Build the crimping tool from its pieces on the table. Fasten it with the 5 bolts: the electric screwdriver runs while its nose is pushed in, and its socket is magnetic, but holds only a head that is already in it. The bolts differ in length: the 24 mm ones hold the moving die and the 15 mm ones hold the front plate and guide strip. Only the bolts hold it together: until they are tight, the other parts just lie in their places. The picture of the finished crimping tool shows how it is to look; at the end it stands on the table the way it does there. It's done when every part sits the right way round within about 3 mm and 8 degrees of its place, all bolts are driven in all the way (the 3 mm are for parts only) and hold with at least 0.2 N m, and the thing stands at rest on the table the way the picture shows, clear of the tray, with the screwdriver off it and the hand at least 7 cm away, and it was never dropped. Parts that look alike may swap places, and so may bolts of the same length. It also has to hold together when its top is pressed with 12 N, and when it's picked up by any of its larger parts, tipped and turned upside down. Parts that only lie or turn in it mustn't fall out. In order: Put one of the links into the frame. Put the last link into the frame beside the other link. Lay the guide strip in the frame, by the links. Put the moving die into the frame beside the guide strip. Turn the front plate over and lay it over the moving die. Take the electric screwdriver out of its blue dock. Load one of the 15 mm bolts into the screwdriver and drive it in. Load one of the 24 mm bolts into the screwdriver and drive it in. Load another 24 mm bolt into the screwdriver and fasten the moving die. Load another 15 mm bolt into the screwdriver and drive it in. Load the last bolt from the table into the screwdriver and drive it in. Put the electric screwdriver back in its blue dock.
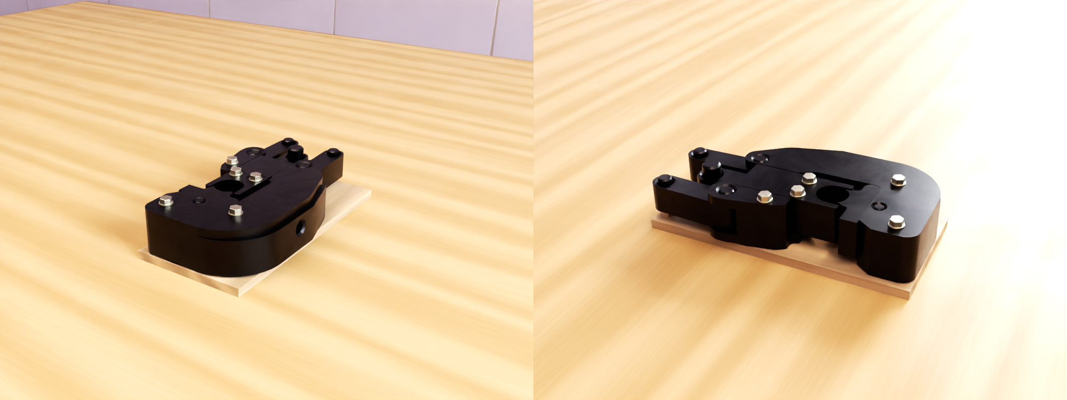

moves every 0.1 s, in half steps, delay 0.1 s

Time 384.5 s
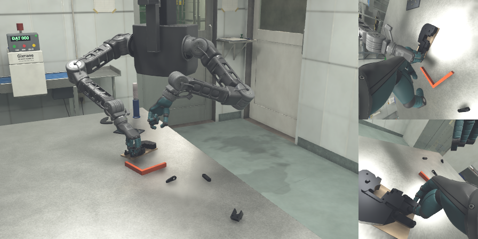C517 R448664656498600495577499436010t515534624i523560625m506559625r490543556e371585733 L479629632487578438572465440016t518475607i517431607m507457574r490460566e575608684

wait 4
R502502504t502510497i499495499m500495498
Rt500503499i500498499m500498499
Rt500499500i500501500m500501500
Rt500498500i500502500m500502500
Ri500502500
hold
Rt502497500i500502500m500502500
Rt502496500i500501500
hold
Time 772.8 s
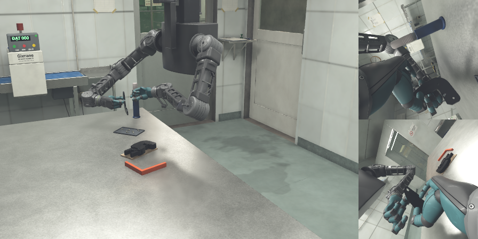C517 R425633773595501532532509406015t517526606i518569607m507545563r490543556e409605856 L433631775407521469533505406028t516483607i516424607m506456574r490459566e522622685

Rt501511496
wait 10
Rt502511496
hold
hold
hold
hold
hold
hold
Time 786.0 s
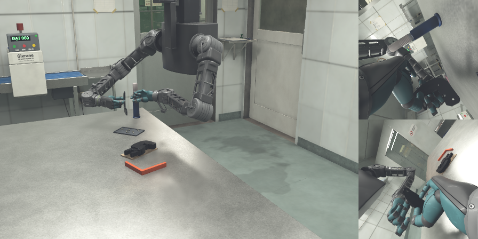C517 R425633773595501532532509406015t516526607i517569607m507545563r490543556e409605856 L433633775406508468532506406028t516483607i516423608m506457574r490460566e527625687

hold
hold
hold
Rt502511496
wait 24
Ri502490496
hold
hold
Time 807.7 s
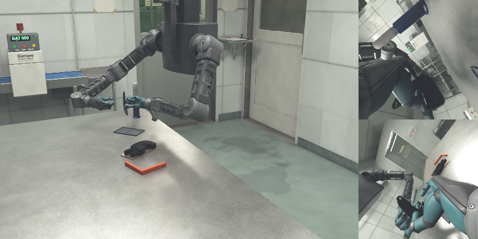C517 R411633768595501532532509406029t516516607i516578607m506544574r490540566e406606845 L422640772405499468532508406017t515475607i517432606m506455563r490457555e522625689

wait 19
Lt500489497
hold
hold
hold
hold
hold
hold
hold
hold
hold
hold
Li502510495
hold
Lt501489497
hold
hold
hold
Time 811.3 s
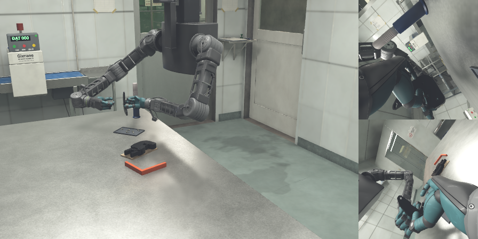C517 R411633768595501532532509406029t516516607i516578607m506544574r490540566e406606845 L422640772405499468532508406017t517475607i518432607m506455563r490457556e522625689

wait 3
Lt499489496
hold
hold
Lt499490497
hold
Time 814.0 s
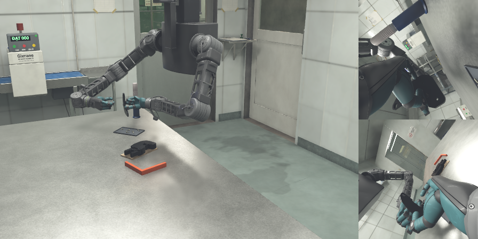C517 R411633768595501532532509406029t516516607i516578607m506544574r490540566e406606845 L422641768407506463538508408017t517475607i518432607m506455563r490457555e524625689

L514514451505478473500e513498488
L512512450507480471500
L510508445508478473500
L510508445508478473500
L513510445509480471500
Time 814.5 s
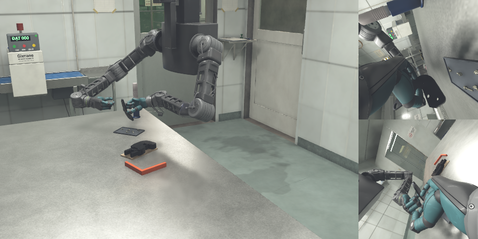C517 R411633768595501532532509406029t516516607i516578607m506544574r490540566e406606845 L426646754421531447557501418017t517475607i518432607m506455563r490457555e529624685

L515510447511482472500
L515510447511482472500e504486480
L518510446512482471500
L518508446515482471500
L519510442517484472500
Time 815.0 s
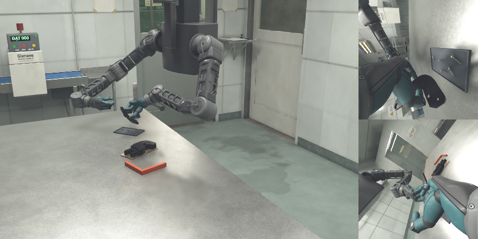C517 R411633768595501532532509406029t516516607i516578607m506544574r490540566e406606845 L431650739443555439569492428017t517475607i518432607m506455563r490457555e531621680

L517510438517486472500
L518510436518486473500
L521508436521488473500
L524508439522490474500
L523508438524490476500e526458459
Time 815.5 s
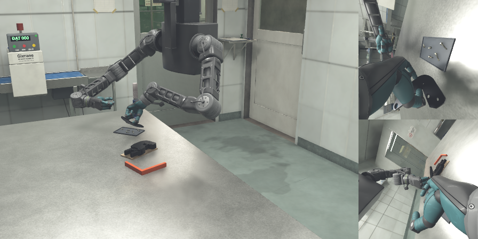C517 R411633769595501532532509406029t516516607i516578607m506544574r490540566e406606845 L438654721471579446575484436017t516475607i518432607m506455563r490457555e538613670

L526506437527492478500
L527504436528494480500
L531504437531496482500
L531500434533496486500
L532498433533498489500
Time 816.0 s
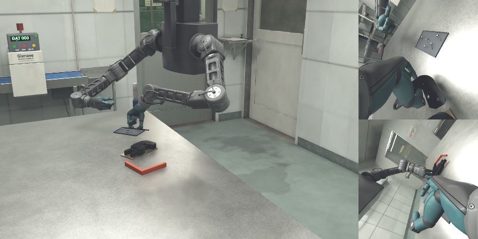C517 R411633768595501532532509406029t516516607i516578607m506544574r490540566e406606845 L446656706489593465576486436017t516475607i518432607m506455563r490457555e546603661

L532498435536502492500
L530504436535502496500
L527510439533502499500t500489496
L520520456523502498500
L508530478511500499500
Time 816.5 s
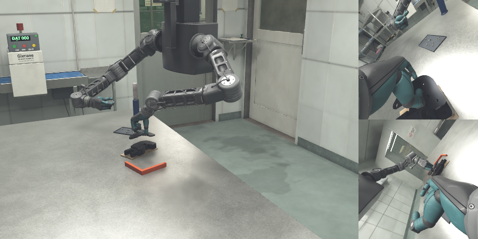C517 R411633768595501532532509406029t516516607i516578607m506544574r490540566e406605845 L455658688494600498575503434017t515475607i518432607m506455563r490457555e560590656

L500526494
hold
hold
hold
hold
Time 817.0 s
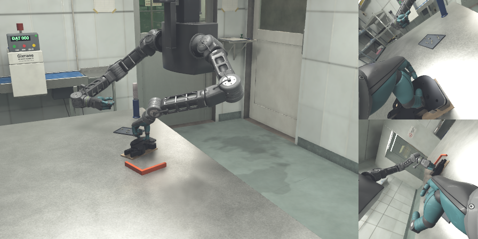C517 R411633768595501532532509406029t516516607i516578607m506544574r490540566e406605845 L455662687494600502575505434017t515475607i518432607m506455563r490457555e559591657

hold
hold
Lt501489496
hold
Li502510496
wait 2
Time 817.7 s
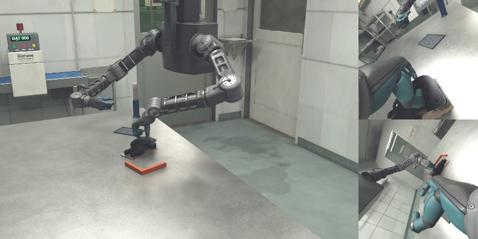C517 R411633768595501532532509406029t516516607i516578607m506544574r490540566e406606845 L455662687494600501575505434017t515475607i518432607m506455563r490457555e559591657

hold
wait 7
Lt502489496
hold
hold
hold
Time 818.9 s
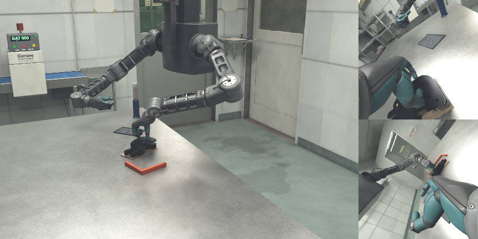C517 R411633768595501532532509406029t516516607i516578607m506544574r490540566e406606845 L455662687494600501575505434016t516475607i518432607m506455563r490457555e559591657

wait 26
Li501509496
hold
hold
hold
hold
hold
hold
hold
hold
hold
hold
hold
hold
hold
hold
Lt502489495
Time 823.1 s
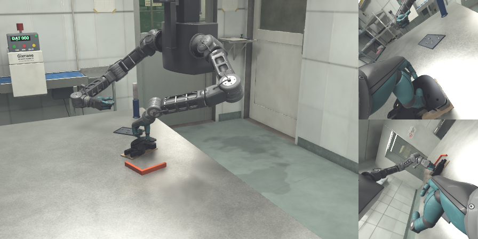C517 R411633768595501532532509406029t516516607i516578607m506544574r490540566e406606845 L455662687494600501575505434016t516475607i518432607m506455563r490457555e559591657

hold
hold
Lt500489496
hold
hold
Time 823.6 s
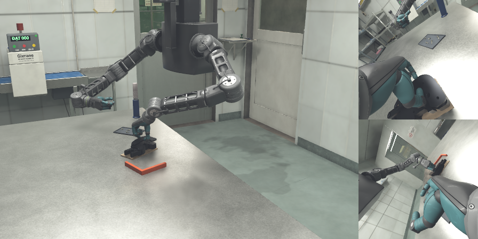C517 R411633768595501532532509406029t516516607i516578607m506544574r490540566e406606845 L455662687494600501575505434016t517475607i518432607m506455563r490457555e559591657

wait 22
Li501510496
hold
hold
hold
hold
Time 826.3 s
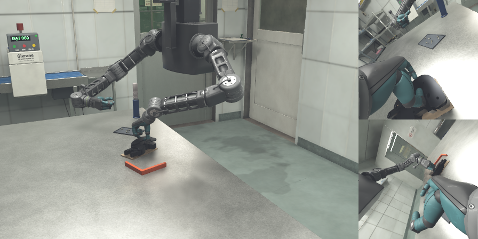C517 R411633768595501532532509406029t516516607i516578607m506544574r490540566e406606845 L455662687494600501575505434016t517475607i517432607m506455563r490457555e559591657

hold
hold
hold
Lt500490496
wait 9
Lt500490496
hold
hold
Li502510495
hold
hold
hold
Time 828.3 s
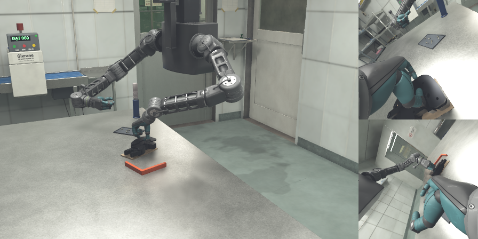C517 R411633768595501532532509406029t516516607i516578607m506544574r490540566e406606845 L455662687494600501575505434016t517475607i517432607m506455563r490457555e559591657

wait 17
Lt499490496
hold
hold
hold
hold
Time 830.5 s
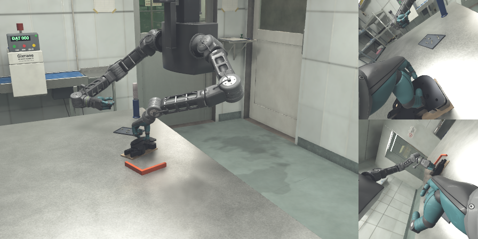C517 R411633768595501532532509406029t516516607i516578607m506544574r490540566e406606845 L455662687494600501575505434016t516475607i517432607m506455563r490457555e559591657

hold
hold
hold
hold
Lt501490496
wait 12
L500500500
L499502502501502498500
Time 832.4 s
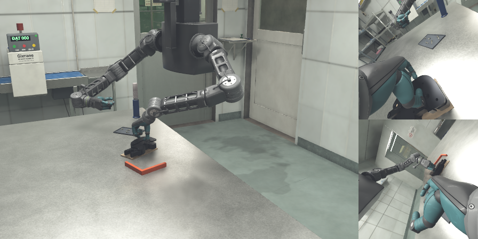C517 R411633768595501532532509406029t516516607i516578607m506544574r490540566e406606845 L455662687494600501575505434016t516475607i517432607m506455563r490457555e559591657

L497506503503504497500
L496506505
L496506502501500498500
L498506499
L501504498
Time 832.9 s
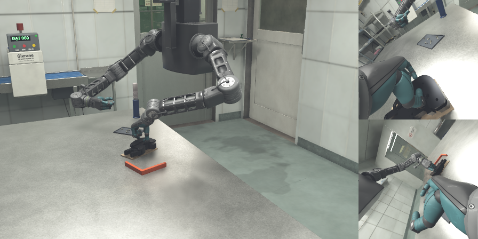C517 R411633768595501532532509406029t516516607i516578607m506544574r490540566e406606845 L454664688496600503574505433016t516475607i517432607m506455563r490457555e558593657

L500504500
L501504498501500498500
hold
L501502496501500498500
L500504494
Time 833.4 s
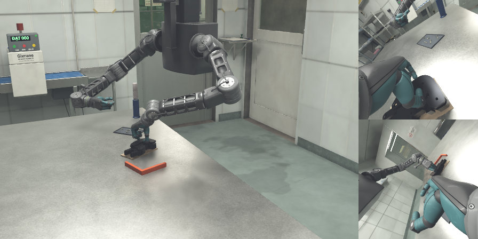C517 R411633769595501532532509406029t516516607i516578607m506544574r490540566e406605845 L455665687497600504574505433016t516475606i517432607m506455563r490457555e557593657

L500504494503500500500
L500502494504502498500
L500502494t500491498
L500502494
L502502494500500500500
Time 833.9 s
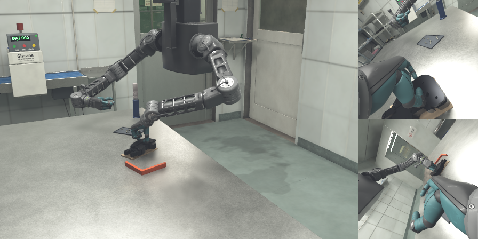C517 R411633769595501532532509406029t516516607i516578607m506544574r490540566e406606845 L455665687498600506573505432016t517474606i518432607m506455563r490457555e557593657

L501502496501500498500
Li502511495
L500504497500498500500
L498504499
L500506500
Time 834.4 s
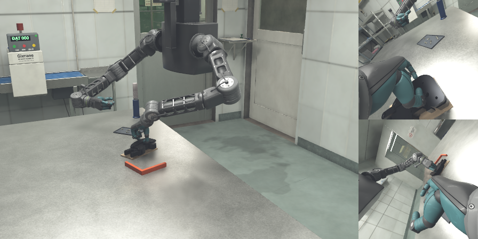C517 R411633768595501532532509406029t516516607i516578607m506544574r490540566e406605845 L455665687499600506574505433016t517474606i518432607m506455563r490457555e557594657

hold
hold
hold
R500500500
hold
Li501511494
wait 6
Lt500491499
hold
hold
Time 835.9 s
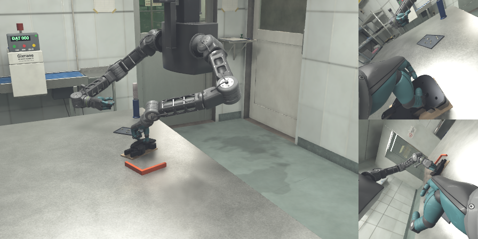C517 R411633768595501532532509406029t516516607i516578607m506544574r490540566e406606845 L455665687499600506574505433016t516474606i517432607m506455563r490457555e557594657

hold
hold
hold
hold
Li502511494
hold
hold
hold
Lt500491499
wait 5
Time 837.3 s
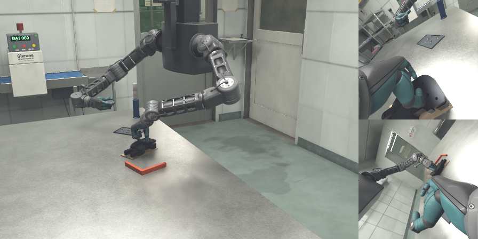C517 R411633768595501532532509406029t516516607i516578607m506544574r490540566e406606845 L455665687499600506574505433016t516474606i517432607m506455563r490457555e557594657

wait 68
Lt500492499
hold
hold
hold
hold
hold
hold
hold
hold
hold
hold
hold
hold
L500504500
hold
L498504499
L498502499
hold
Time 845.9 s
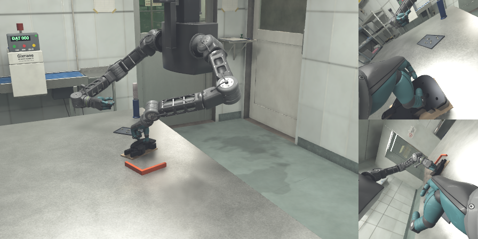C517 R411633768595501532532509406029t516516607i516578607m506544574r490540566e406606845 L455665687499600506574505433016t516475606i517432606m506455563r490457555e556594657

hold
Lt499491498
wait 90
Lt498491498
hold
hold
hold
hold
hold
hold
hold
hold
hold
hold
hold
hold
L498502499
L498500499
hold
L500500500
